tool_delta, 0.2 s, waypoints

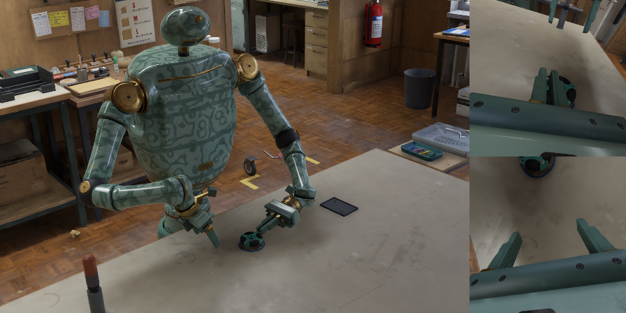R -126 932 1481, 33 91 26, 62 0 -79, 90. L 43 975 1579, -72 19 -66, -68 0 74, 6. Base. Camera 1797, -2 41 91, 100 4 0

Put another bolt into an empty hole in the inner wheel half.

R500500500 L497500502500500500499 B500500500
